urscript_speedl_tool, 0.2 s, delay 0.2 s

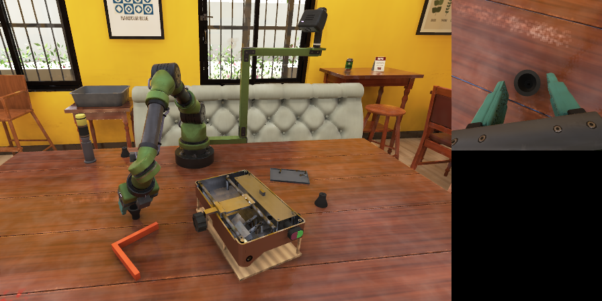R -264 481 659, -35 81 46, 80 0 60, 60. Camera 535, 0 42 91, 100 -1 0

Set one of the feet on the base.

speedl(in_tool([-0.001, 0.003, 0.010, 0.00, 0.00, 0.00]), a=5)
rq_move(91)
